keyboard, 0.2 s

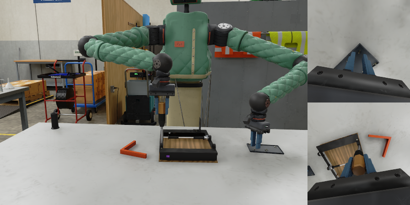R 35 270 1059, 0 100 -2, -99 0 10, 31. L 480 446 1107, 0 100 -1, -36 1 93, 22. Camera 475, 0 21 98, 100 0 0

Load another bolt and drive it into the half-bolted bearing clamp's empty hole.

R> x10
